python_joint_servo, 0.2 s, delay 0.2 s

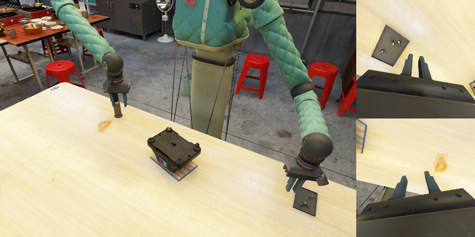R joints 90 44 -120 119 -106 64 49, 614 -163 182, 0 0 -100, 50 -87 0, 46. L joints -4 38 15 98 -137 95 18, 598 649 75, 11 -6 -99, 40 -91 10, 16. Torso joints 851. Camera 1282 542 797, -70 -40 -60, -50 86 2
right.servo_j([1.575, 0.762, -2.099, 2.074, -1.851, 1.113, 0.854])
right.gripper.move(0.046)
left.servo_j([-0.066, 0.658, 0.254, 1.709, -2.397, 1.660, 0.312])
left.gripper.move(0.016)
torso.move(0.851)

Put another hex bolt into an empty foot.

right.servo_j([1.575, 0.765, -2.099, 2.076, -1.851, 1.112, 0.853])
left.servo_j([-0.014, 0.749, 0.183, 1.587, -2.397, 1.683, 0.391])
